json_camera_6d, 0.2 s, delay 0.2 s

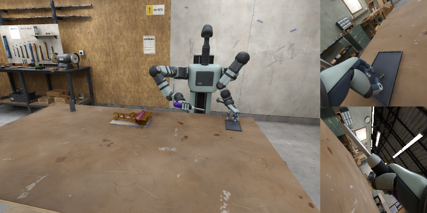R 166 49 1135, -5 90 -44, 24 -42 -87, 0, tips 29 53 87, 16 31 59, 5 30 58, -8 27 53. L 495 102 1199, -17 98 14, -63 -21 75, 6, tips 15 -26 91, 15 -52 91, 6 -36 62, -8 -34 56. Base. Camera 526, 0 -94 -34
{"right": {"position": [0.166, 0.049, 1.135], "rotation": [0.969, 0.151, 0.198, 0.243, -0.419, -0.875], "gripper": 0.000, "thumb": [0.029, 0.053, 0.087], "index": [0.016, 0.031, 0.059], "middle": [0.005, 0.030, 0.058], "ring": [-0.008, 0.027, 0.053]}, "left": {"position": [0.495, 0.102, 1.199], "rotation": [-0.759, -0.040, -0.649, -0.628, -0.214, 0.748], "gripper": 0.006, "thumb": [0.015, -0.026, 0.091], "index": [0.015, -0.052, 0.091], "middle": [0.006, -0.036, 0.062], "ring": [-0.008, -0.034, 0.056]}, "base": [0.000, 0.000, 0.000]}

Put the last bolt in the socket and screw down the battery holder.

{"right": {"position": [0.166, 0.048, 1.135], "rotation": [0.969, 0.150, 0.198, 0.244, -0.415, -0.876], "gripper": 0.000, "thumb": [0.029, 0.055, 0.086], "index": [0.018, 0.038, 0.047], "middle": [0.005, 0.038, 0.047], "ring": [-0.008, 0.036, 0.046]}, "left": {"position": [0.487, 0.117, 1.198], "rotation": [-0.759, -0.041, -0.650, -0.628, -0.214, 0.748], "gripper": 0.005, "thumb": [0.015, -0.026, 0.091], "index": [0.015, -0.052, 0.091], "middle": [0.005, -0.036, 0.062], "ring": [-0.008, -0.034, 0.055]}, "base": [0.000, 0.000, 0.000]}
